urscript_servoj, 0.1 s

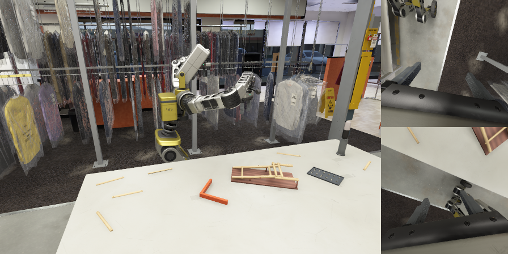R joints 120 61 -96 109 111 -104 104, 384 -271 274, 0 1 -100, -81 -58 -1, 75. L joints -7 129 24 77 127 -110 5, 361 439 416, 0 0 -100, -1 100 0, 110. Torso joints 332. Base. Camera -260 -1431 630, 23 91 -34, 97 -25 -2
servoj([2.0916, 1.0678, -1.6757, 1.9057, 1.9308, -1.8155, 1.8164]) # right
rq_move(81) # right
servoj([-0.1307, 2.2599, 0.4238, 1.3450, 2.2229, -1.9122, 0.0949]) # left
rq_move(0) # left
set_torso([0.332])
set_base([0.000, 0.000, 0.0000])

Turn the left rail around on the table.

servoj([2.0698, 1.1987, -1.6922, 1.9076, 1.8592, -1.8341, 1.8323]) # right
set_base([0.000, 0.000, -0.0003])
